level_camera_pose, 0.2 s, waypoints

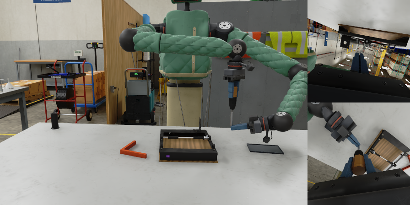R 367 210 1130, 0 100 0, -74 0 -67, 30. L 377 367 1127, -91 24 35, -36 0 -93, 2. Camera 475, 0 21 98, 100 0 0
R592553532500600500426500433030 L594592532409524535464500407002

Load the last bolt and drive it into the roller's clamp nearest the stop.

R591553533500600500426500433021 L594592532409524535464500407024
